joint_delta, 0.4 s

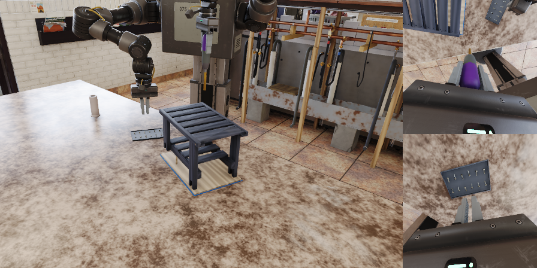R joints 87 18 -114 124 -70 -16 -24, 375 -142 109, 0 0 -100, 61 -79 0, 9. L joints 130 20 -94 141 -65 30 -8, 320 117 397, 0 -1 -100, -71 -71 0, 33. Torso joints 782. Base. Camera 1478 518 624, -85 -30 -44, -35 94 3

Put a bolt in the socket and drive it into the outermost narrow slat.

R475489493464510485476501 L501500501499500502499467 B500500500
